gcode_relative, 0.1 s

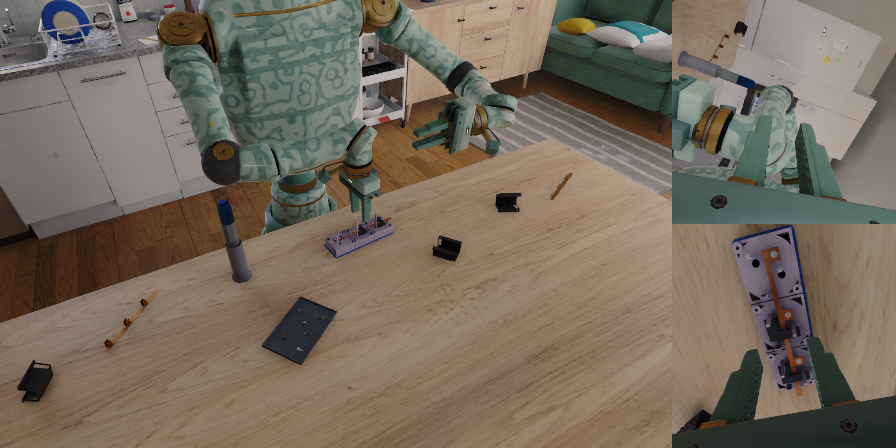R 352 39 847, -1 3 -100, -100 -8 0, 39. L 438 138 1063, -1 -100 -5, 13 -5 99, 22. Base. Camera 1122 -372 1517, -71 31 -63, 44 90 -5

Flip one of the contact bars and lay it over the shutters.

T2 G91 G1 X0.5 Y14.4 Z-7.0 A2.9 B-2.6 C-0.5 S21.9
